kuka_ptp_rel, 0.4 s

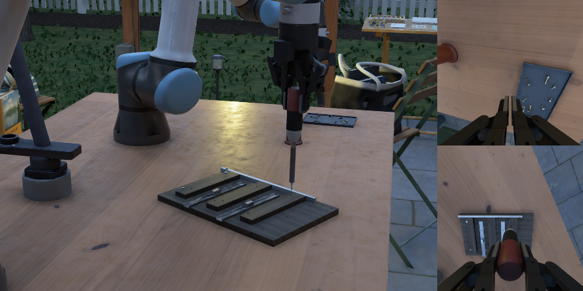R joints 35 24 79 103 90 -25, 512 67 984, 0 0 -100, 87 -50 0, 31. L joints -51 11 121 131 75 -45, 504 656 842, 18 -18 -97, -9 98 -20, 4. Camera 687 -1263 1324, -23 92 -31, 97 24 0

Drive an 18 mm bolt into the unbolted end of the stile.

R: GRIP(10.0)
L: PTP_REL {A1 -7.38, A2 1.84, A3 7.13, A4 18.76, A5 -3.93, A6 -12.09}
L: GRIP(6.5)
